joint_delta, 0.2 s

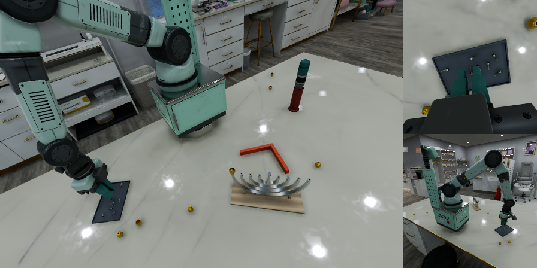R joints 73 51 5 111 0 21 -127, 169 -427 820, 4 8 -100, 85 -53 -1, 11. Camera 637 -253 1330, -67 29 -68, 51 84 -15

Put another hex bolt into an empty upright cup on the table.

R513518503483495500490500
